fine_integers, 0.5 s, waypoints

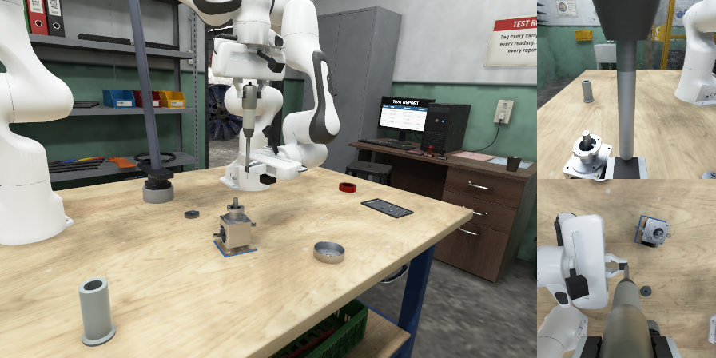R 366 96 370, 0 0 -100, 0 -100 0, 37. L 365 107 175, 0 -100 -5, -100 0 0, 0. Camera 1004 -402 389, -71 64 -28, 66 75 5
36625,9566,36952,-31385,29,20,3741,36524,10676,17457,12507,-12470,11807,0

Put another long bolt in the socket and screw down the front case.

36624,9576,36904,-31398,33,23,0,36530,10990,17304,12518,-12473,11810,1400
